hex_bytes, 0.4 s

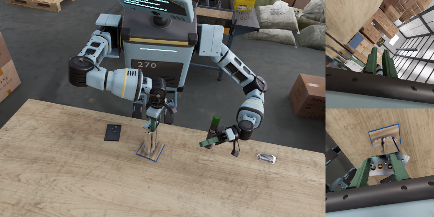R 32 821 797, 2 100 3, -39 4 -92, 46. L 235 796 664, -93 10 -36, 10 -86 -50, 13. Base. Camera 1007, 5 67 74, 100 -8 0

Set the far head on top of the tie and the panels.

8098237D38D37F77F5AA9800800800800800800E2B800800800
